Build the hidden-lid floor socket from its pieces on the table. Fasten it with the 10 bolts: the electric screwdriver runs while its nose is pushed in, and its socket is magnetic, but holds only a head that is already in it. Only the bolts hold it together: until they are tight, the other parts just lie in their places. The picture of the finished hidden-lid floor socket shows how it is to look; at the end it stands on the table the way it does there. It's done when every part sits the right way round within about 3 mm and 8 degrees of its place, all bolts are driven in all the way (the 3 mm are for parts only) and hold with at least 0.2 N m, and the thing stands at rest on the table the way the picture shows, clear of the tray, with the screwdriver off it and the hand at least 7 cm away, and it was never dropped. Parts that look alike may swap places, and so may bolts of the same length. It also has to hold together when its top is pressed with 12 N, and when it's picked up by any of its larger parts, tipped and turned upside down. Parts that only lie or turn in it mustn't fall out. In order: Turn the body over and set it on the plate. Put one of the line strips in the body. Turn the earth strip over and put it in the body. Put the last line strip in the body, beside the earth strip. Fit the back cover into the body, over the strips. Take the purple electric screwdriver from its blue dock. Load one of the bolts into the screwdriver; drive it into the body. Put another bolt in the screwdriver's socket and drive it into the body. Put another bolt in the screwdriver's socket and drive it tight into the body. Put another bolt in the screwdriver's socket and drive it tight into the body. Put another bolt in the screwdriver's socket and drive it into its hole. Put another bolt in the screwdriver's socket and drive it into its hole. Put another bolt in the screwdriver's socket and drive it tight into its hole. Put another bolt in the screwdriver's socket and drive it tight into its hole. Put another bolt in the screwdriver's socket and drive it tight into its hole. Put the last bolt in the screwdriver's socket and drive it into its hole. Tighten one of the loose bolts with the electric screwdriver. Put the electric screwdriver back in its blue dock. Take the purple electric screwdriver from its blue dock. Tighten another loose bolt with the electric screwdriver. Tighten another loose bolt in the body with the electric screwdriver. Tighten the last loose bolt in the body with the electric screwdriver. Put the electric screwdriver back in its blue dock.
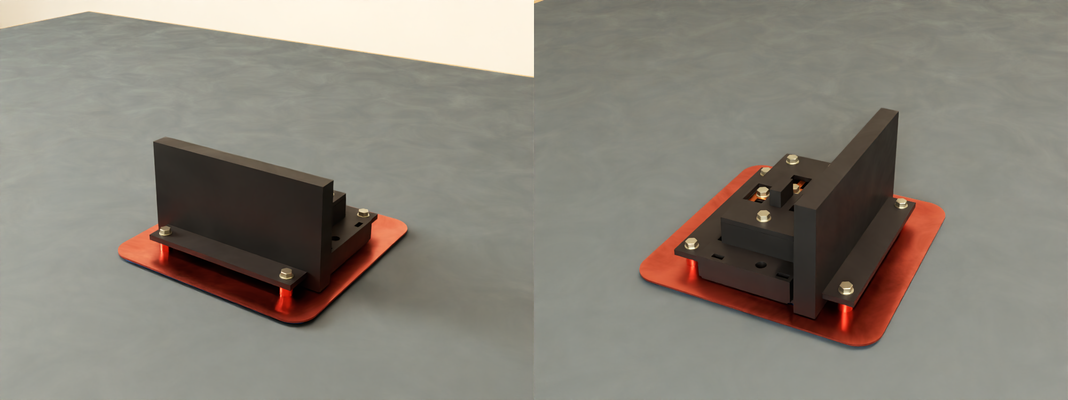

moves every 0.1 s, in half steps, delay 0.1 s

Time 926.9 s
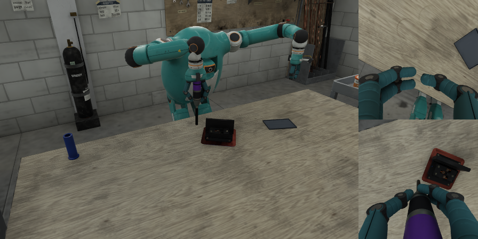C529 R510612499500600507598498521015t500483645i512507644m488523647e445569528 L657623586499600500441500419007t500513630i512489631m488488631e661567661

R453498490t500512495i500499499m500481493
R473498494t500511496m500482494
R489500499m500483494
R497500501i500501501m500482494
hold
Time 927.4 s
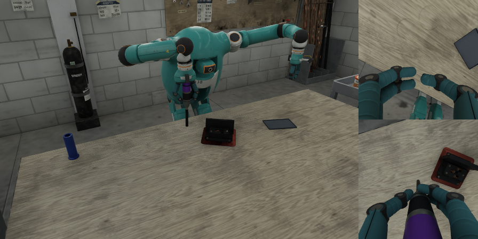C529 R503612498500600507598498521015t500483646i512507643m488523647e440569530 L657622586499600500441500419007t500513630i512489631m488488631e661567661

R500498500
Rt500510496m500484494
Rt500509496m500484495
Ri500501500m500485495
Rt500508497
hold
Rt500510496i500500499m500484494
Ri500499499m500483494
Rt500511496
Rt500512495i500498500m500481494
Rt500513494m500481493
hold
Rt500512495m500483494
Rt500511496
Rt500510496i500501500m500484494
hold
Rt500509496
Ri500501500
Rt500510496m500483494
Rt500512495i500499499m500482493
Rt500514495i500498499m500481493
Rt500514494i500497499
Rt500515494m500480492
Rt500514495
Rt500513495m500481493
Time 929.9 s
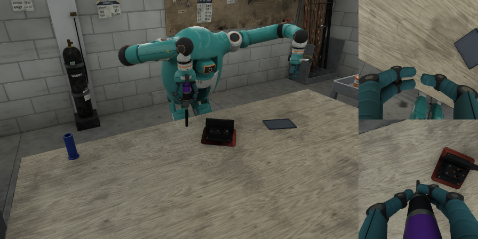C529 R503612498500600507598498521014t500483646i512506643m488522647e440569530 L657623586499600500441500419007t500513630i512489631m488488631e661567661

Rt500512495i500501500m500482493
Rt500511496i500502501m500483494
Rt500510496m500484494
Rt500509496i500502501
Ri500502501
Rm500485495
Rt500511496m500483494
Rt500512495i500499499m500482493
hold
hold
Rt500513495i500499500m500481493
Ri500498500
Rt500514495
Rt500513495
Rt500512495i500501500m500482493
Rt500510496m500483494
Rt500509497i500503501m500484495
Rm500485495
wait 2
Rt500509497
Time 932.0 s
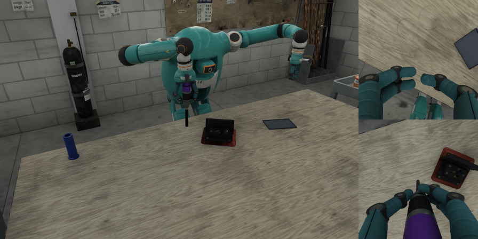C529 R503612498500600507598498521016t500482646i512508644m488522647e440569530 L657623586499600500441500419007t500513630i512489631m488488631e661567661

hold
Rt500508497
Ri500501500m500486495
hold
hold
Rm500485495
Rt500509496
Ri500499500m500484494
Rt500510496
Rt500511496i500498500m500483494
Rt500512495i500498499m500482493
hold
Rt500511496m500483494
hold
Rm500482494
hold
hold
Rm500483494
hold
Ri500501501
Rt500510496
hold
Rm500484494
hold
Rt500509497m500485495
hold
Ri500501500
hold
Rt500509497m500486495
Rm500485495
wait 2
R500492500
R500482500
R491468500
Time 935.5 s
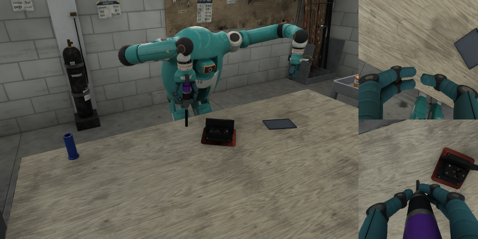C529 R503611498500600507598498521016t500482646i512509644m488522647e440569530 L657623586499600500441500419007t500513630i512489631m488488631e661567661

R475458500
R453456498
R430464497
R414478497
R407486498
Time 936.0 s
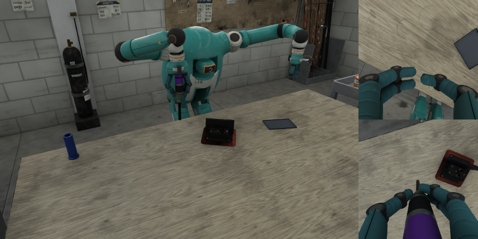C529 R491602497500600507598498521016t500482646i512509644m488522647e431564536 L657623586499600500441500419007t500513630i512489631m488488631e661567661

R402490498e442478550
R399490496
R396486496
R399486500
R397488499
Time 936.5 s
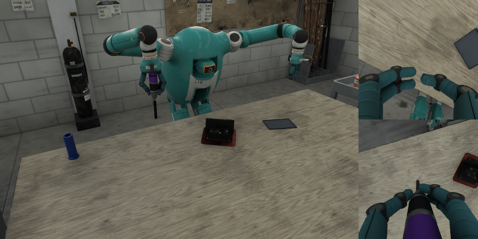C529 R466599496501600507598498521016t500482646i512509644m488522647e419560547 L657623586499600500441500419007t500513630i512489631m488488631e661567661

R397490499
R398490497500500500500
R399488496
R399486496
R399486500
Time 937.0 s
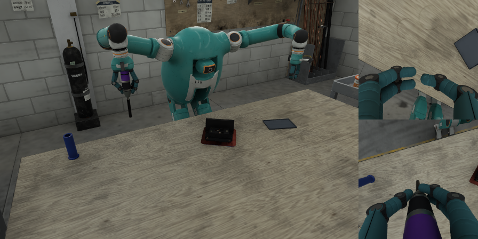C529 R438596496501600507598498521016t500482646i512509644m488522647e410555559 L657622586499600500441500419007t500513630i512489631m488488631e661567661

R405486501
R418490499
R435494498
R457496499
R475498500
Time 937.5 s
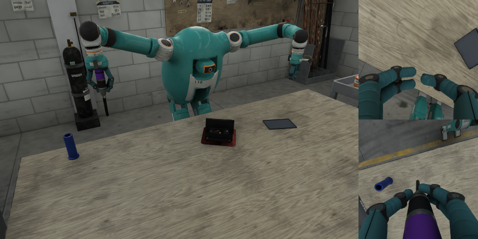C529 R414594495501600507598497521016t500482646i512509644m488522647e408553563 L657622586499600500441500419007t500513630i512489631m488488631e661567661

R491498500498502499500t500508497
hold
hold
Rt500509497
hold
B500496500
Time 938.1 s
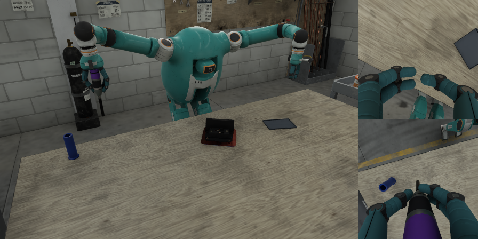C529 R410594495501600506598497520016t500482646i512509644m488522647e408553564 L657622586499600500441500419007t500513630i512489631m488488631e661567661

B500490500
B500483500
B500477500
Rt500508497 B500473500
B500470501
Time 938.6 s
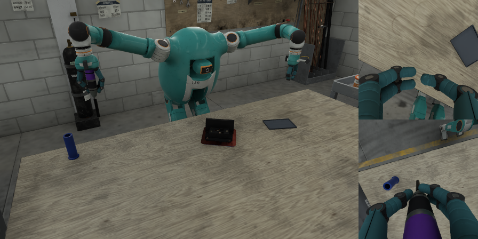C529 R404594492501600506598497520016t500482646i512509644m488522647e402553561 L651623583499600500441500419007t500513630i512489631m488488631e655567658

B500468501
B500466500
B500466500
Rt500509497 B500467501
B500470501
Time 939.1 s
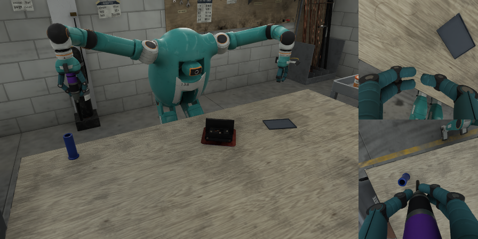C529 R388594485501600506598497521016t500482646i512509644m488522647e386553553 L635622576500600500441500419007t500513630i512489631m488488631e639567651

B500474500
B500478500
Rt500508497 B499483500
B499489500
B500495500
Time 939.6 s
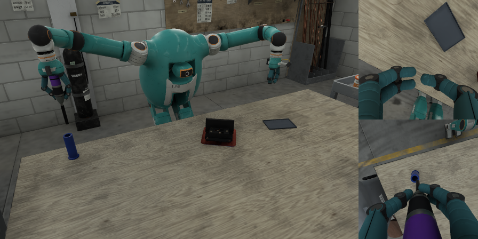C529 R375594479502600507598497521016t500482646i512509644m488522647e372553547 L622622570500600500441500419007t500513630i512489631m488488631e625567645

hold
hold
hold
hold
hold
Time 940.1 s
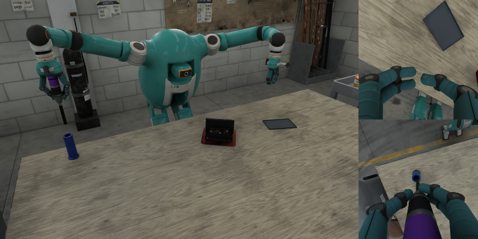C529 R375594478501600506598497521016t500482646i512509644m488522647e372553547 L621623570499600500441500419007t500513630i512489631m488488631e625567645

hold
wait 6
R500500500
R497512501
R496524502
R497528501
